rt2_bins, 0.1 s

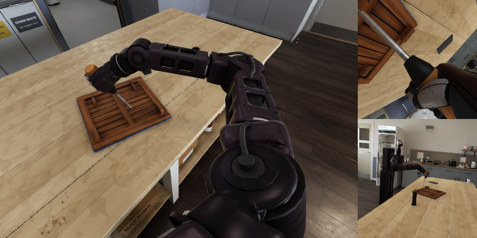R 592 -242 962, 97 3 -26, -16 86 -49, 0, tips 31 51 88, 16 29 67, 5 25 65, -7 21 62, -18 23 63. Base. Head -51 50. Camera 100 -63 1300, 41 -50 -77, -77 -63 0

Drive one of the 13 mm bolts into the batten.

0 125 126 131 141 122 125 255 128 128 128 128 128 128 128 128 128 128 128 128 128 128 128 128 128 128 128 128
